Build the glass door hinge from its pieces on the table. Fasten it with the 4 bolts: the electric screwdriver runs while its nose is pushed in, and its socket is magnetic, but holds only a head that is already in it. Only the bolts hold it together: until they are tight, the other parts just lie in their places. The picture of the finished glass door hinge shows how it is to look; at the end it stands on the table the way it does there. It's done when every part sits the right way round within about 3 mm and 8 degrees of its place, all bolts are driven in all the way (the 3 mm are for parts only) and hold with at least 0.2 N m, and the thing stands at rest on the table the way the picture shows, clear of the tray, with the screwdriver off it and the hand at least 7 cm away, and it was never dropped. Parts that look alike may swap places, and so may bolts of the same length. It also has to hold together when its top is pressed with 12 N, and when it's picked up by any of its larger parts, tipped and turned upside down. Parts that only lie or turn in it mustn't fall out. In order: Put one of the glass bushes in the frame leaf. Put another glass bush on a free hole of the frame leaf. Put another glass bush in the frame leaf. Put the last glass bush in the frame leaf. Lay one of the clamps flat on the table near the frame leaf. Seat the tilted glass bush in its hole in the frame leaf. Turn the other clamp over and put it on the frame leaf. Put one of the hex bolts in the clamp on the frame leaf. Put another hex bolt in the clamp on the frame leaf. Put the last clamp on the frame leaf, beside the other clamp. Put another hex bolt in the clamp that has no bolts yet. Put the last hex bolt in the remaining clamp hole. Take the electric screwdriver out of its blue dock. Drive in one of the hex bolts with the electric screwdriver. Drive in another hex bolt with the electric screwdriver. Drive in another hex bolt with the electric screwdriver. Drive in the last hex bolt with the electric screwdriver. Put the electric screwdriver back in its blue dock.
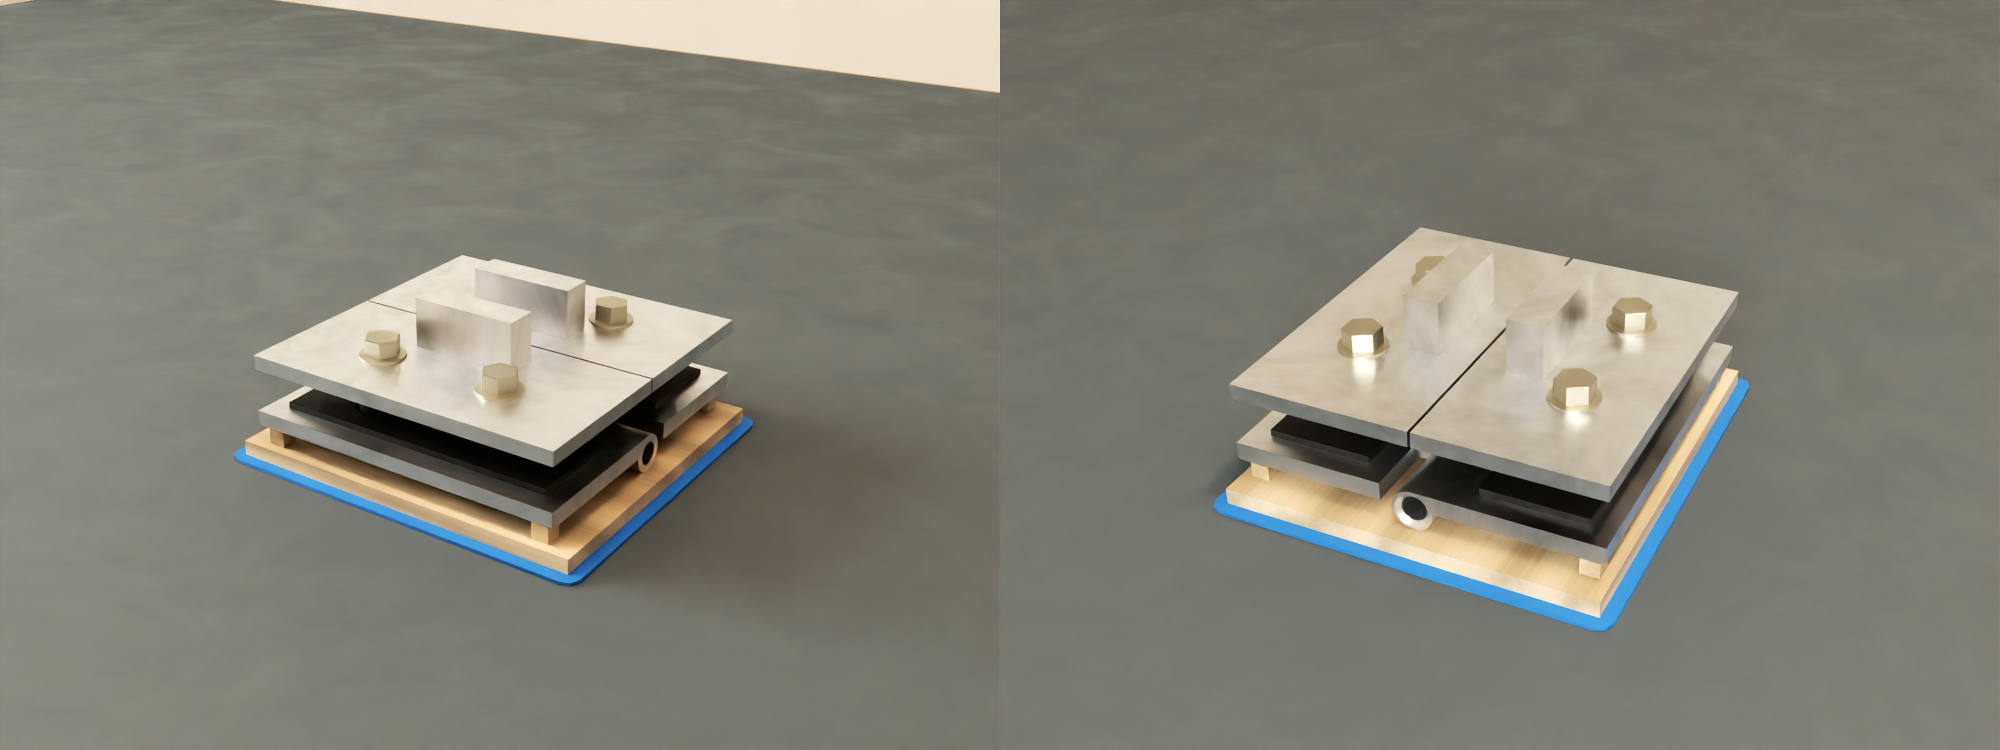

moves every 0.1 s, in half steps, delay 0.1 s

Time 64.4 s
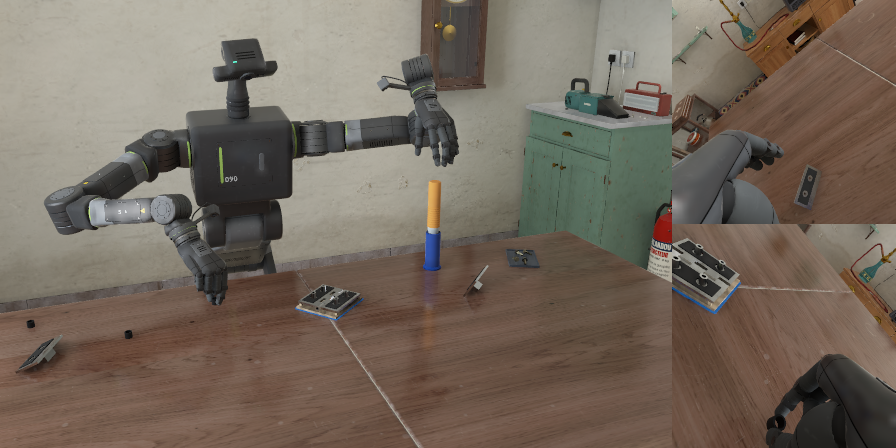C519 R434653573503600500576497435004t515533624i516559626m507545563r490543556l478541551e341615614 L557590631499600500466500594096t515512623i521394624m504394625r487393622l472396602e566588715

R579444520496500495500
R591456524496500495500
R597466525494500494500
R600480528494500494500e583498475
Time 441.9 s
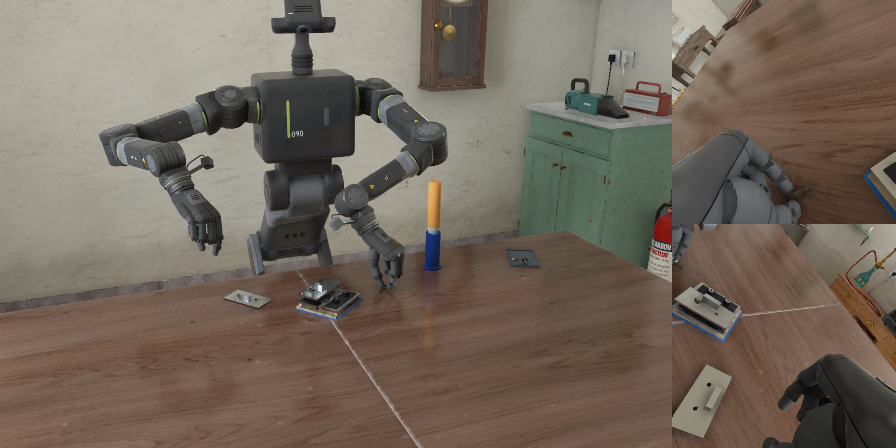C519 R427631585502600501576499435017t515524625i515569625m506544574r491540566l479539560e360585660 L529664607500600500415500553000t515463624i516441625m507456571r491460563l479461557e564591672

hold
L500498502
L497492504
L497484504
L499472504500504500500
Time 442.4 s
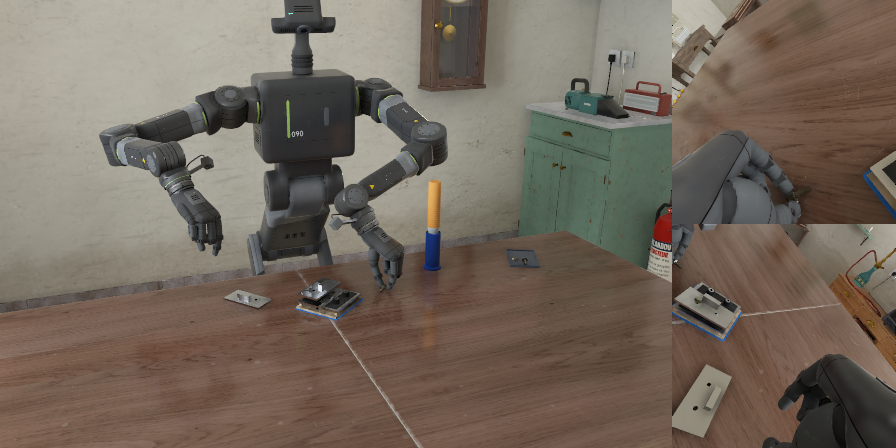C519 R427631585502600501576499435017t515524625i515569625m506544574r491540566l479539560e360585660 L529663607500600500415500553000t515464625i516441625m507456571r491459562l479461557e564590672

L497466504504510499500t501497499
L495466503509516495500
L489468506511524492500
L487472508514534488500e493470491
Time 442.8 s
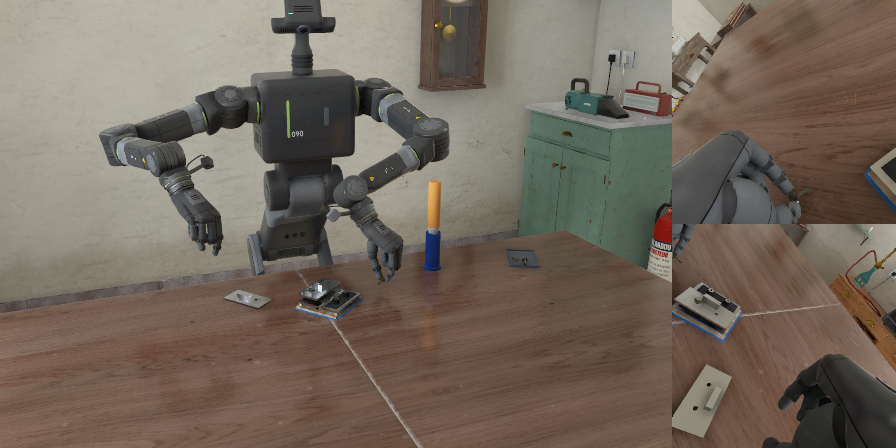C519 R427631585502600501576499435017t515524625i515569625m506544574r491540566l479539560e360585660 L528657608502600504420499560000t515464624i516441625m507456571r491459562l479461557e565586671

L484478512517540484500
L484482512515542482500
L482484513515542480500
L480484513513544480500
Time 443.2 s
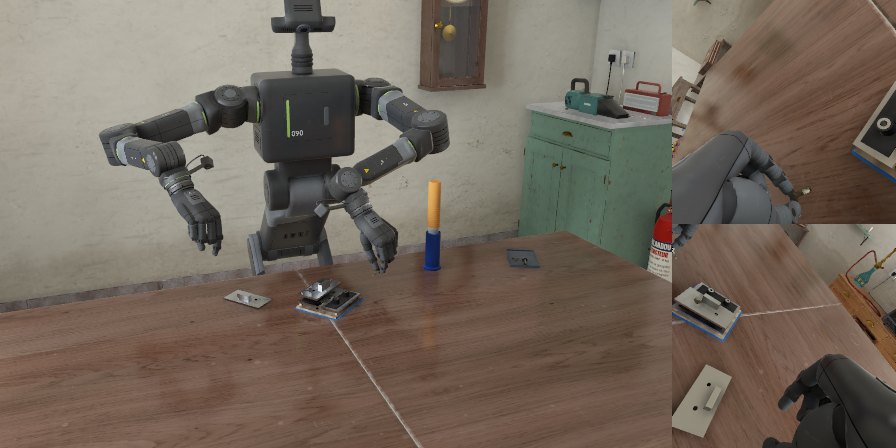C519 R427631585502600501576499435017t515524625i515569625m506544574r491540566l479539560e360585661 L525654610514598512437500577000t515464624i516441625m507456571r491459562l479461557e564582670

L480488513511544479500e485476490
L482492513510544477500
L482494513510542477500
L479496515508542477500
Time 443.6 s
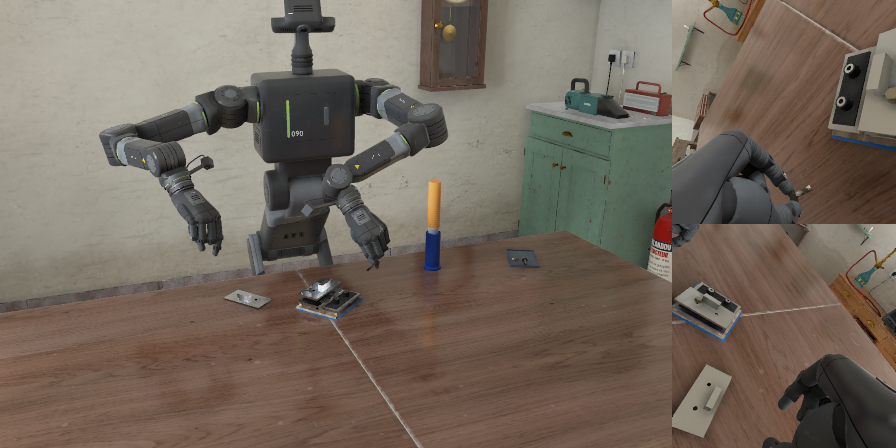C519 R427631585502600501576499435017t515524625i515569625m506544574r491540566l479539560e360585660 L522651612533594513464500593000t515464624i516441625m507456571r491459562l479461557e561577668

L481498515504542476500
L481500515502544476500e483482491
L481502515502544476500e487490494
L483506516500542476500e498516500
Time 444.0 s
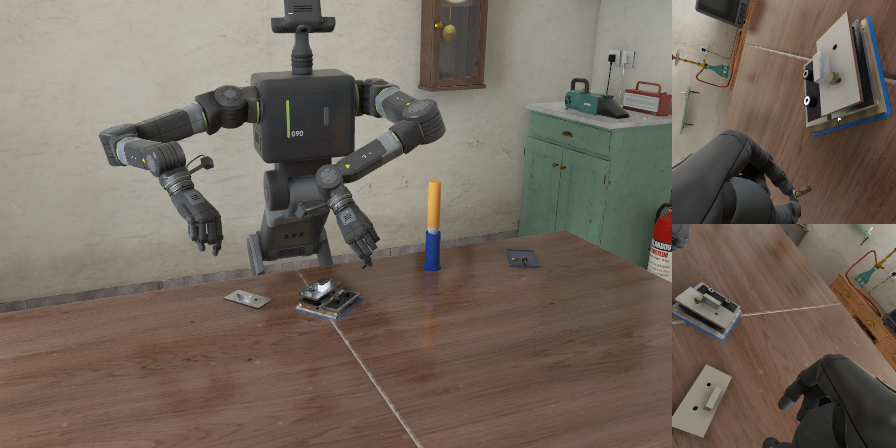C519 R427631585502600501576499435017t515524625i515569625m506544574r491540566l479539560e360585660 L518651615553585501498500600000t515464624i516441625m507456571r491459562l479461557e558574666

L483508518498542475500e507536507
L485512518495542477500t500497499e513544510
L483510518491544476500e512542512
L483516520491544478500e516546515
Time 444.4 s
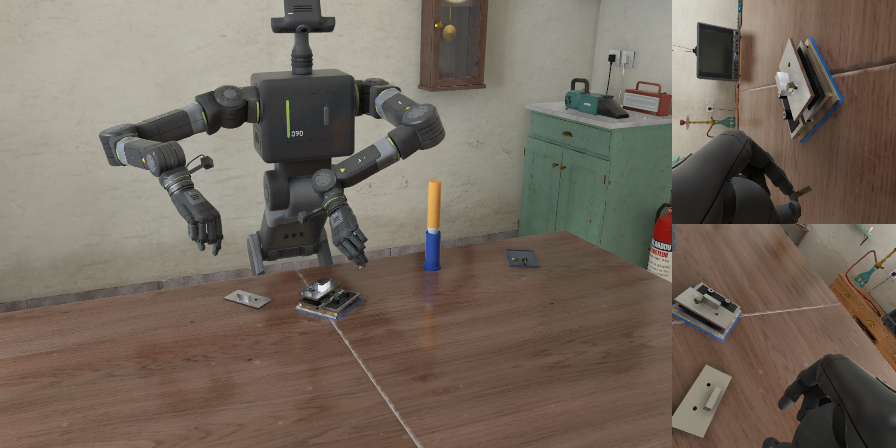C519 R427631585502600501576499435017t515524625i515569625m506544574r491540566l479539560e360585660 L515653617564576484524500597000t515464624i516441625m507456571r491459562l479461557e560579668

L485514520489542478500e520546517
L489518521489538480500e520544517
L491520517489536482500e517540519
L492522513492528489500e514534516
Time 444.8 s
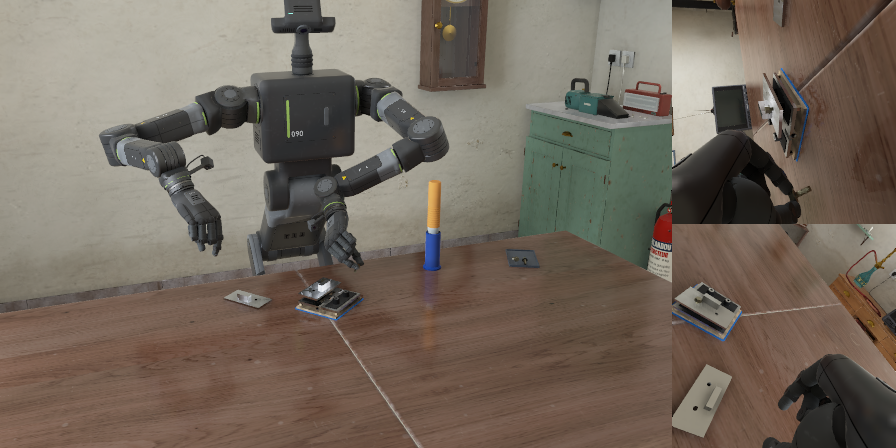C519 R427631585502600501576499435017t515524625i515569625m506544574r491540566l479539560e360585660 L512656620566563460552500586000t515464624i516441625m507456571r491459562l479461557e563589671

L495522509493518493500
L497518506497510495500e504526511
L500512502
Le503518509
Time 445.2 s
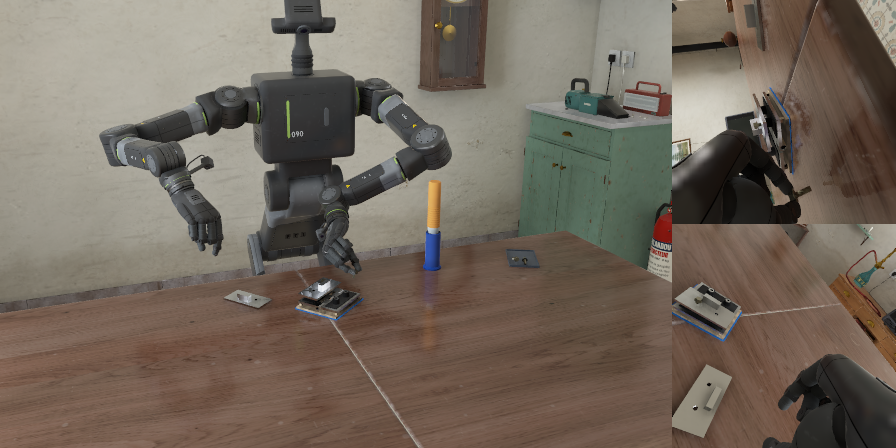C519 R427631585502600501576499435017t515524625i515569625m506544574r491540566l479539560e360585660 L510660621563557447564500577000t515464624i516441625m507456571r491459562l479461557e565594674

hold
hold
hold
hold
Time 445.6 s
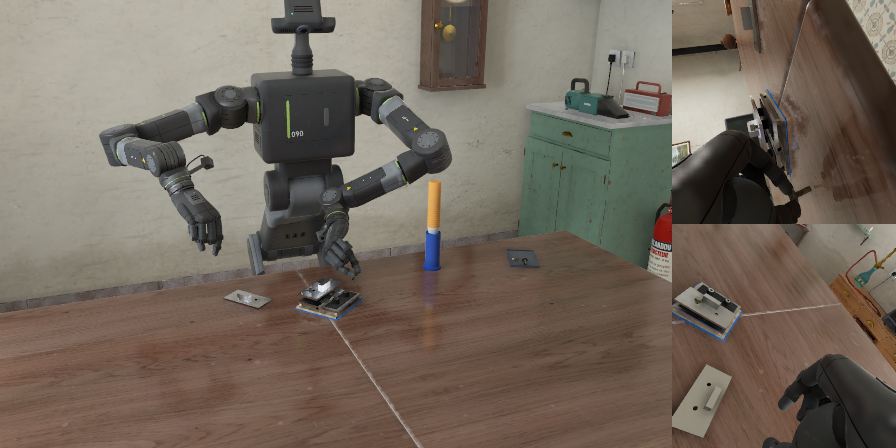C519 R427631585502600501576499435017t515524625i515569625m506544574r491540566l479539560e360585660 L510661621563557447564500577000t515464624i516441625m507456571r491459562l479461557e566597675

Lt500496499i500504499m500500499
L500500502r499500499l500499499
L500500502498500500500m500500498e501514508
L500502502e504522513
L502502502r500500499
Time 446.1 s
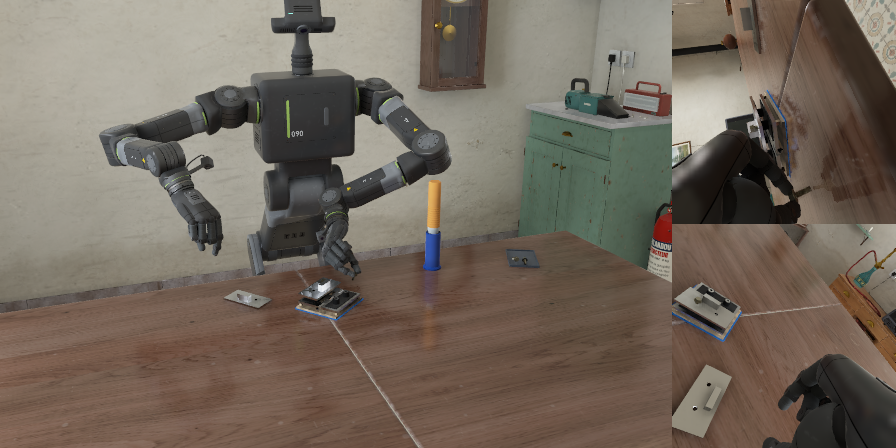C519 R427631585502600501576499435017t515524625i515569625m506544574r491540566l479539560e360585660 L510661621563556447564500577000t515464624i516442625m507456569r490459562l478460556e566599676

L501502504t501495498l501500499
L499500506
L497500508
L495500507502500502500t501496499
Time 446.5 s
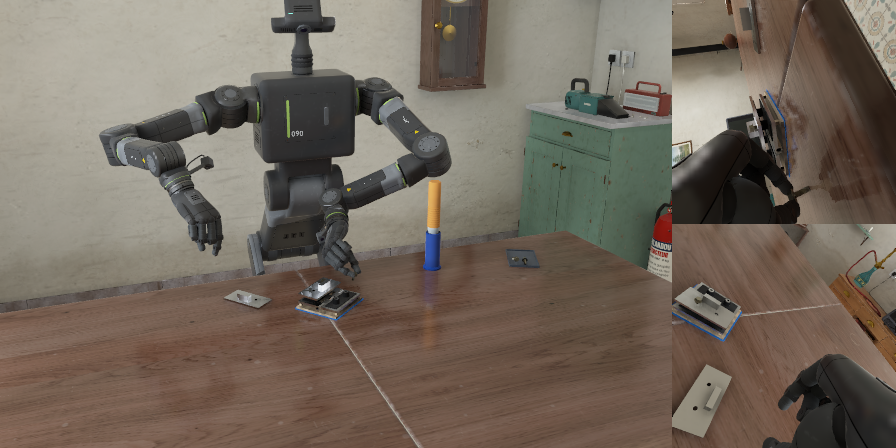C519 R427631585502600501576499435017t515524625i515569625m506544574r491540566l479539560e360585660 L510662621563556447564500577000t515463624i516441625m507456569r490459561l479460555e566600677

L495498505507500509500
L499498504514500516500
L504496503519500523500
L506494501524500528500t502496499
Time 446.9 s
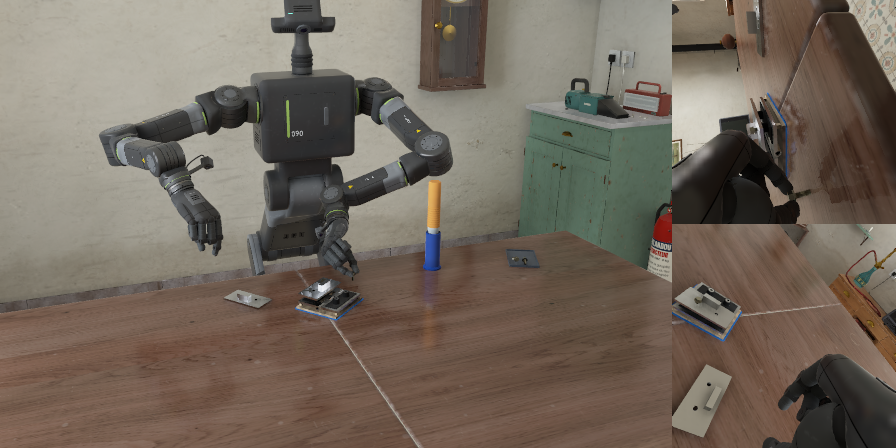C519 R427631585502600501576499435017t515524625i515569625m506544574r491540566l479539560e360585660 L509662622559564450564501577000t514463624i516441625m507456569r490459561l479460555e568599677

L506494499526500530500
L506496499526500530500
L506496499526500530500
L506496499526500530500
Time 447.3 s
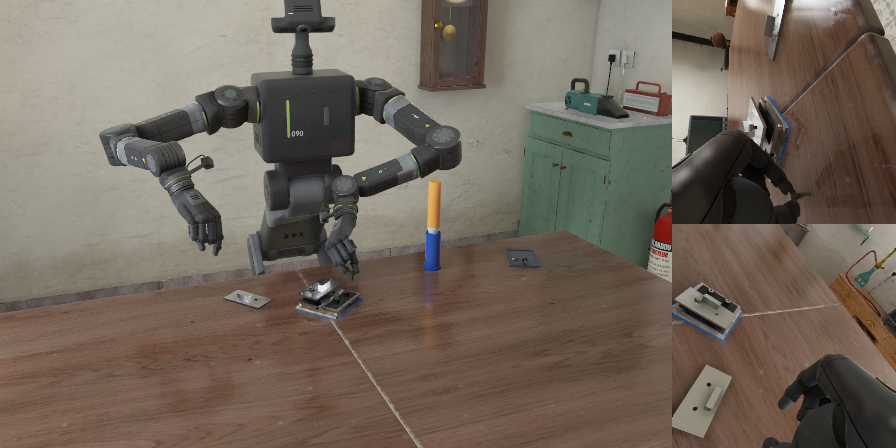C519 R427631585502600501576499435017t515524625i515569625m506544574r491540566l479539560e360585660 L509661622542584465564500577000t515463624i516441625m507456569r490459561l479460555e577595681

L507498497526500530500
L507498497524500530500
L506498499520500525500
L504498501515500519500
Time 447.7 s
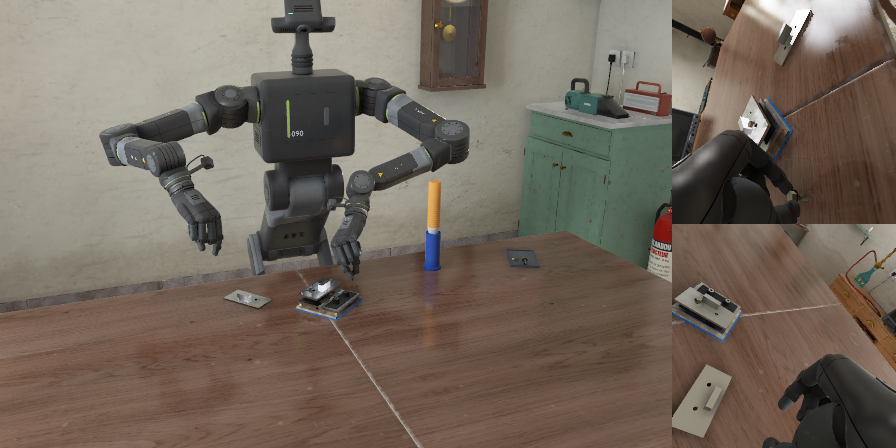C519 R427631585502600501576499435017t515524625i515569625m506544574r491540566l479539560e360585660 L510661622524595480564500577000t515463624i516441625m507456569r490459561l479460555e582592684

L504500501509500509500
hold
hold
hold
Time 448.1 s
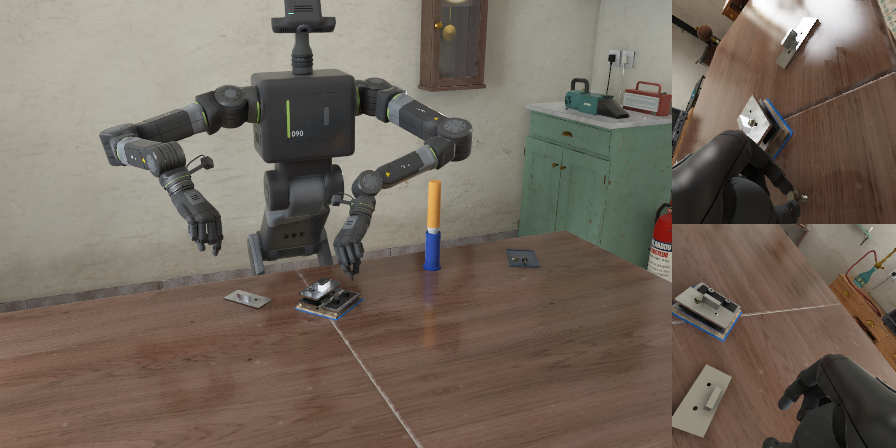C519 R427631585502600501576499435017t515524625i515569625m506544574r491540566l479539560e360585660 L510661622519597484564500577000t515463624i516441625m507456569r490459561l479460555e583591684

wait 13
R498498502 L502498502
R488498498 L502492502
R475496492 L500482500e501484494
R463496488 L498470498
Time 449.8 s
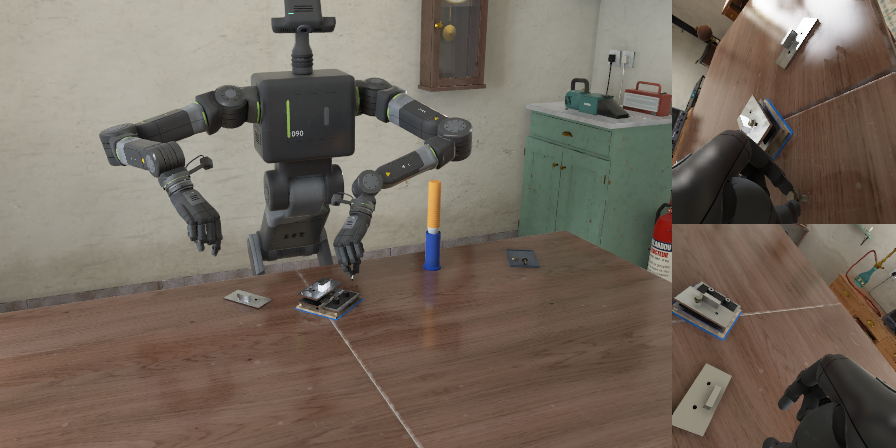C519 R426631584502600501576499435017t515524625i515569625m506544574r491540566l479539560e360585661 L510660622519597484564500577000t516463624i516441625m507456569r490459561l479460555e583591684

R456498485 L493460491498498502500t500496499
R454498485 L483446479494496501500
R459496488 L473440465491494503500
R469496491 L463438452488492502500
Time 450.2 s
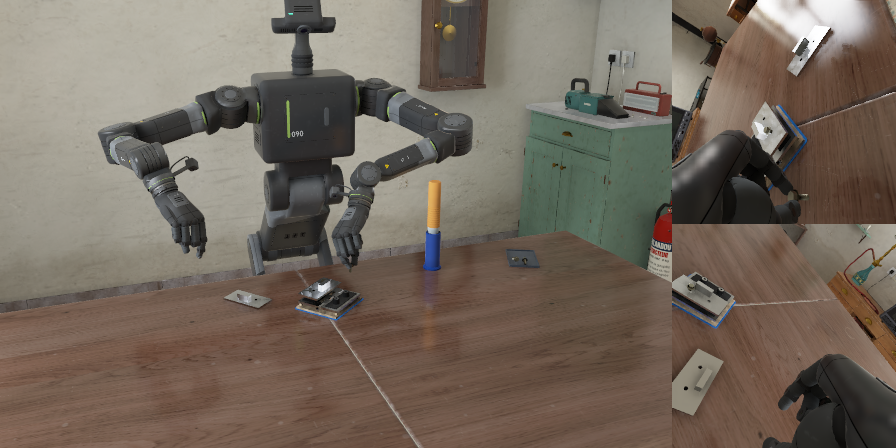C519 R416631581502600501576499435017t515524625i515569625m506544574r491540566l479539560e359584662 L507651618519596482563502578000t515463624i516441625m507456569r490459561l479460555e581586681

R483496495 L456450441485490504500e455488465
R494498499 L450460432483490504500
L446476429481488503500
L444490433481488503500
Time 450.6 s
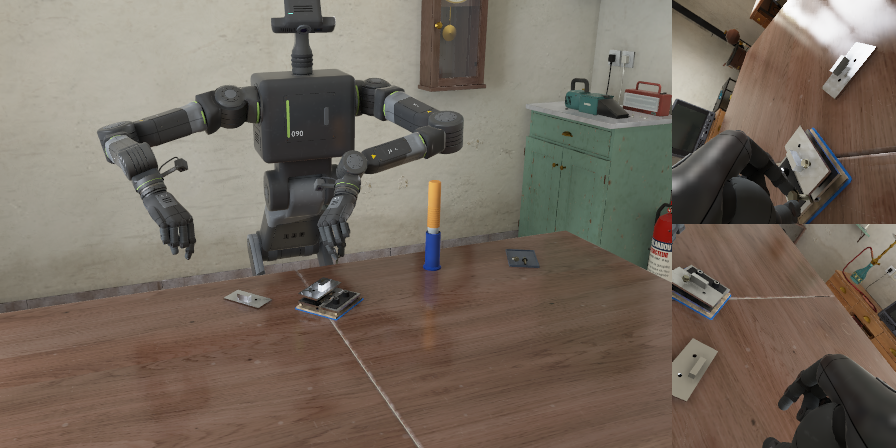C519 R413631579502600501576499435017t515524625i515569625m506544574r491540566l479539560e358584663 L498642605519595474557512581000t515463624i516441625m507456569r490459561l479460555e570585674

L448500441483488504500
L459502451486490502500
L471502463488492500500
L482502475490494500500e467508489
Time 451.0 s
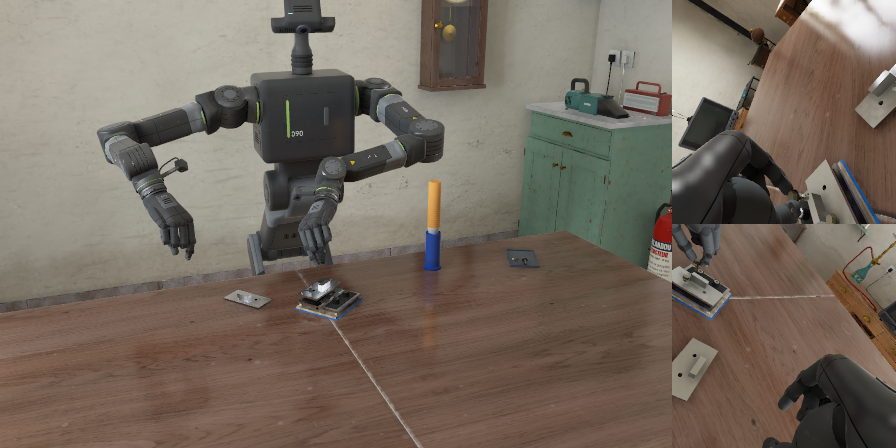C519 R413631579502600501576499435017t515524625i515569625m506544574r491540566l479539560e358584663 L488642593520592465550521584000t515463624i516441625m507456569r490459561l479460555e558590669

L490500486
L497498495
hold
hold
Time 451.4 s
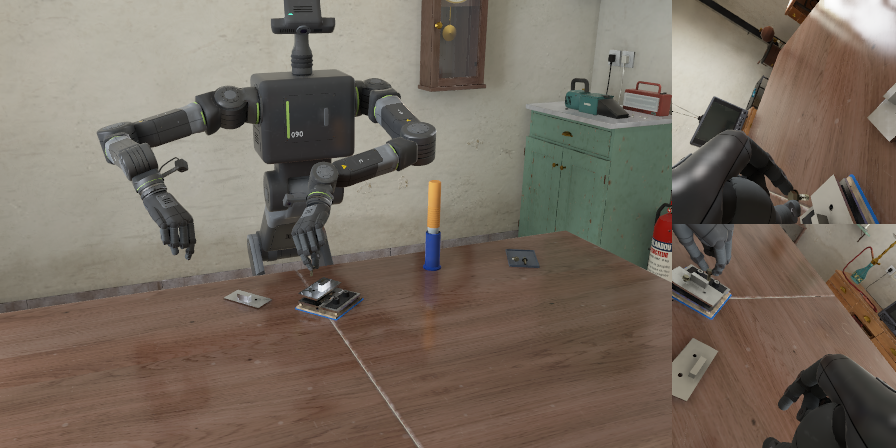C519 R413631579502600501576499435017t515524625i515569625m506544574r491540566l479539560e358584663 L486642589520591463548524584000t515463624i516441625m507456569r490459561l479460555e556590668

hold
L502498502
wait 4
Lt500496499
hold
L502502502
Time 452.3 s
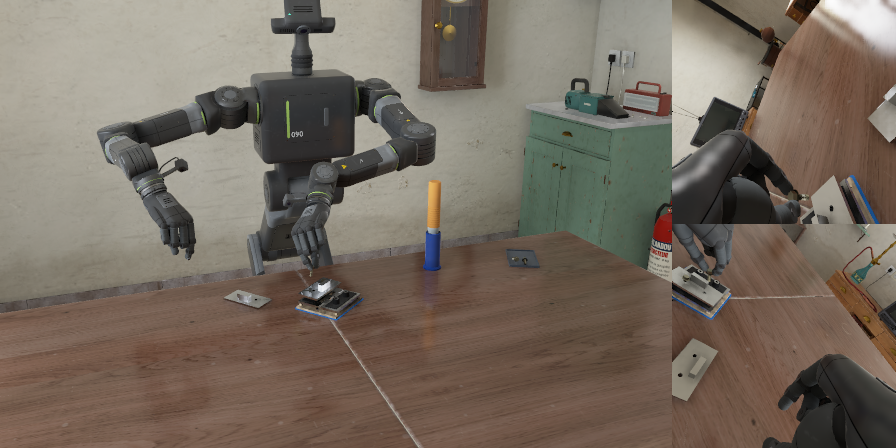C519 R413631579502600501576499435017t515524625i515569625m506544574r491540566l479539560e358584663 L486642590520591463548524584000t515463624i516441625m507456569r490459561l479460555e556590668

L502506502
L502516502
L502522502
L502524502
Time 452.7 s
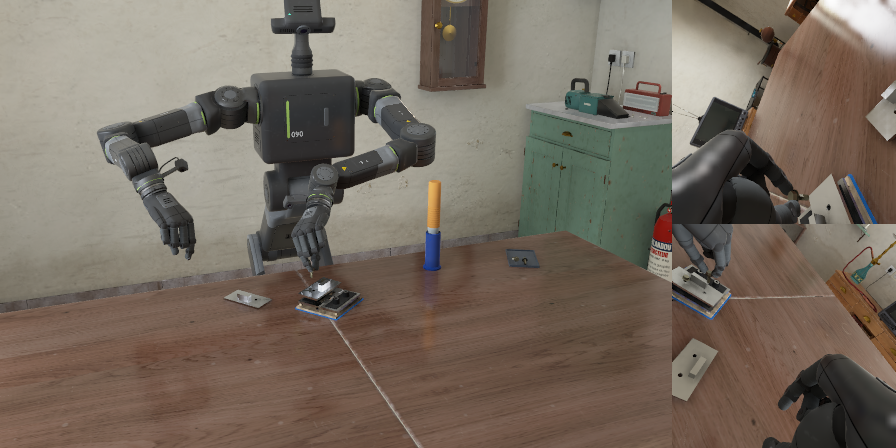C519 R413631579502600501576499435017t515524625i515569625m506544574r491540566l479539560e358584663 L486644589520591463548524584000t515463624i516441625m507456569r490459561l479460555e555591668

L502520502
L502514502
L501510504
hold
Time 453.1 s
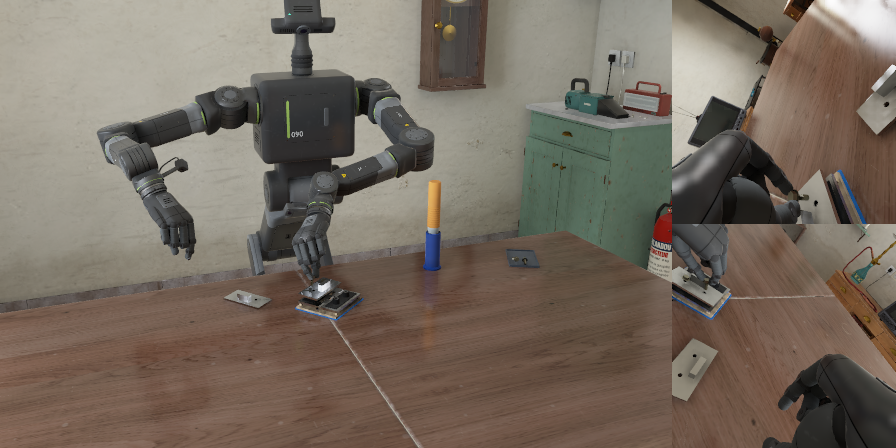C519 R413631579502600501576499435017t515524625i515569625m506544574r491540566l479539560e358584663 L486649589520591463548524584000t515463624i516441625m507456569r490459561l479460555e555594669

hold
hold
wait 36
L502500502496500499500
L502502502494498497500
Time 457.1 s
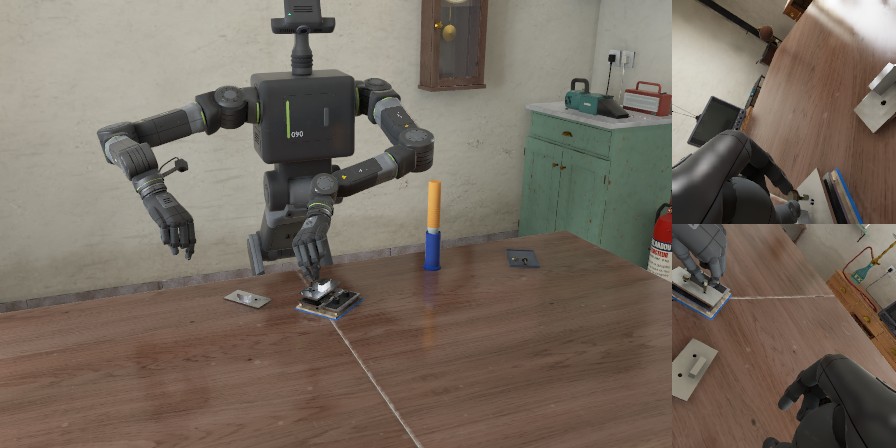C519 R413631579502600501576499435017t515524625i515569625m506544574r491540566l479539560e358584663 L486650590520590462548525584000t515463624i516441625m507456569r490459561l479460555e555595669

L502504502493498495500
L500504502491498495500
L502506502493498495500
L501506504
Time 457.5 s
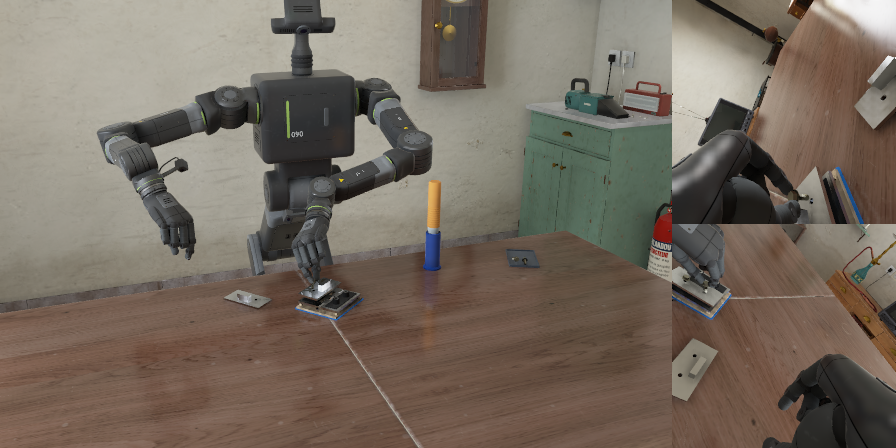C519 R413631579502600501576499435017t515524625i515569625m506544574r491540566l479539560e358584663 L486651589524588458548527583000t515463624i516441625m507456569r490459561l479460555e554596670

hold
L501502504
L503500505
L503500507
